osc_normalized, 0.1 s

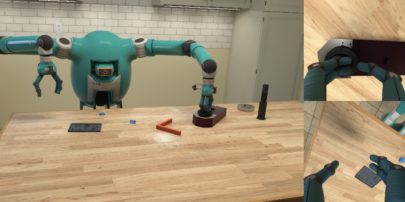R 450 -301 153, 0 0 -100, -52 85 0, 74, tips 0 -46 146, 12 45 147, -12 44 147. L 583 476 63, -4 6 -100, -69 72 7, 12, tips 0 15 129, 12 -14 131, -12 -13 130. Base. Camera 1914 -194 527, -92 26 -28, 26 97 4

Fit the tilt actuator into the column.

[0.000, 0.000, 0.000, 0.000, 0.000, 0.000, -0.18, 0.000, 0.000, 0.000, 0.000, 0.000, 0.000, 0.000, 0.000, 0.000, -0.002, 0.001, -0.014, 0.000, 0.000, 0.000, 1.00, 0.000, 0.000, 0.000, 0.000, 0.000, 0.000, 0.000, 0.000, 0.000, 0.000, 0.000, 0.000]
